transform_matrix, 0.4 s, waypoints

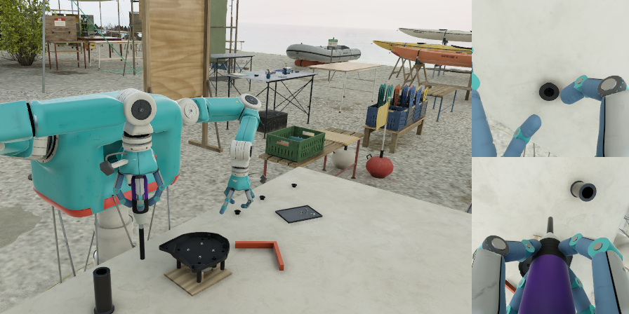R 399 -208 288, 2 0 -100, -80 60 -1, 28, tips 0 -22 120, 20 0 119, 0 19 119, -21 0 120. L 251 358 33, 0 -1 -100, 100 0 0, 32, tips 0 22 110, 93 0 111, 0 -23 110, -93 0 112. Base. Camera 1049 -732 675, -57 76 -32, 79 61 5
right matrix: -0.603 -0.797 0.019 0.399 -0.798 0.603 0.003 -0.208 -0.013 -0.013 -1.000 0.288; gripper: 0.028; thumb: 0.000 -0.022 0.120; index: 0.020 0.000 0.119; middle: 0.000 0.019 0.119; ring: -0.021 0.000 0.120
left matrix: 0.002 1.000 -0.002 0.251 1.000 -0.002 -0.006 0.358 -0.006 -0.002 -1.000 0.033; gripper: 0.032; thumb: 0.000 0.022 0.110; index: 0.093 0.000 0.111; middle: 0.000 -0.023 0.110; ring: -0.093 0.000 0.112
base: 0.000 0.000 0.000

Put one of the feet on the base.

right matrix: -0.603 -0.797 0.020 0.399 -0.797 0.604 0.002 -0.208 -0.013 -0.015 -1.000 0.289; gripper: 0.013; thumb: 0.000 0.002 0.105; index: -0.014 -0.004 0.094; middle: -0.001 -0.012 0.097; ring: 0.014 -0.003 0.092
left matrix: 0.002 1.000 -0.001 0.249 1.000 -0.002 -0.006 0.358 -0.006 -0.001 -1.000 0.007; gripper: 0.034; thumb: 0.000 0.024 0.111; index: 0.097 0.000 0.108; middle: 0.000 -0.024 0.111; ring: -0.096 0.000 0.109
